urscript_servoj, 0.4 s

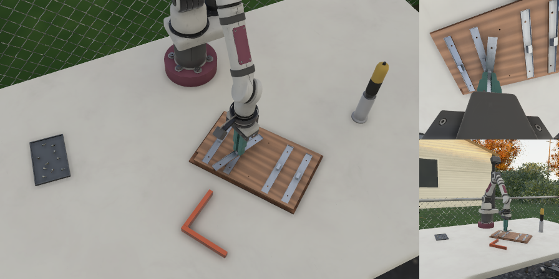R joints 3 35 108 -12 43 -117, 385 -23 66, -1 -1 -100, 97 23 -1, 7. Camera 942 -367 1071, -51 23 -83, 42 91 0
servoj([0.0528, 0.6181, 1.8906, -0.2114, 0.7448, -2.0363])
rq_move(233)

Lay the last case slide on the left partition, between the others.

servoj([-0.0740, 0.7120, 1.7764, -0.1988, 0.7631, -2.2876])
rq_move(255)
